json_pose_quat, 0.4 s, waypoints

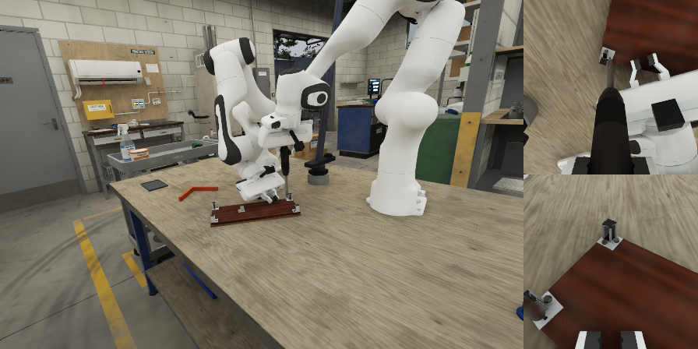R 324 24 790, 0 83 -55, 100 0 0, 14. L 271 47 964, -10 -24 -97, 94 -34 -1, 28. Camera 923 667 1168, -62 -72 -30, -74 67 -7
{"right": {"position": [0.324, 0.024, 0.790], "rotation": [0.333, -0.622, -0.624, -0.336], "gripper": 0.014}, "left": {"position": [0.271, 0.047, 0.964], "rotation": [0.073, 0.811, 0.569, -0.110], "gripper": 0.028}}

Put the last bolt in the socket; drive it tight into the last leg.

{"right": {"position": [0.323, 0.023, 0.786], "rotation": [0.332, -0.624, -0.625, -0.333]}, "left": {"position": [0.272, 0.047, 0.963], "gripper": 0.000}}
